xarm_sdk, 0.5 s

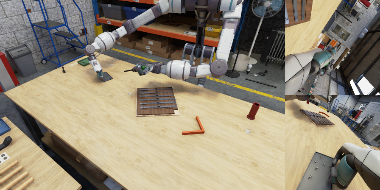R 570 -665 13, -5 5 -100, 64 77 1, 0, tips 24 43 133, 27 73 136, 9 55 93. L 635 -256 297, 42 -38 82, -89 -3 45, 0, tips 85 -117 98, 31 -55 96, 7 -49 87. Base. Camera 1591 313 844, -70 -39 -60, -47 88 -3
right.set_servo_cartesian([570.4, -664.9, 12.9, 179.3, -4.0, 140.3])
right.set_gripper_position(3)
right.move_thumb(24.1, 43.1, 133.1)
right.move_index(26.9, 73.2, 135.5)
right.move_middle(8.8, 54.7, 92.8)
left.set_servo_cartesian([635.5, -255.8, 296.8, 28.5, -20.8, 81.3])
left.set_gripper_position(0)
left.move_thumb(84.9, -116.5, 98.2)
left.move_index(31.4, -55.0, 95.7)
left.move_middle(6.6, -48.5, 87.4)
base.move(0.0, 0.0, 0.0)

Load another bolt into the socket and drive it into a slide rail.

right.set_servo_cartesian([568.4, -660.8, 8.1, 179.0, -3.8, 134.6])
right.set_gripper_position(5)
right.move_thumb(24.3, 43.4, 133.2)
right.move_index(26.9, 73.1, 135.5)
right.move_middle(8.0, 54.7, 93.1)
left.set_servo_cartesian([635.5, -255.8, 297.9, 28.7, -20.6, 81.2])
left.move_thumb(83.1, -117.4, 98.3)
left.move_index(31.5, -54.9, 92.4)
left.move_middle(6.7, -50.3, 83.4)
